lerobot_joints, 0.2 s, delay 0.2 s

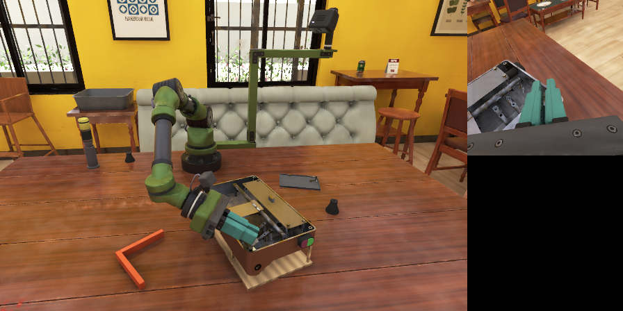R joints 20 57 19 68 -98 -70 -96, 615 95 137, 36 85 -38, 92 -39 0, 8. Camera 1075 -5 535, -90 12 -42, 13 99 1
{"j1.pos": 20.0, "j2.pos": 56.7, "j3.pos": 18.6, "j4.pos": 68.5, "j5.pos": -97.8, "j6.pos": -69.7, "j7.pos": -96.1, "grip.pos": 9}

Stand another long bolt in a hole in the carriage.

{"j1.pos": 23.2, "j2.pos": 59.9, "j3.pos": 22.3, "j4.pos": 68.8, "j5.pos": -93.3, "j6.pos": -71.9, "j7.pos": -101.0, "grip.pos": 0}
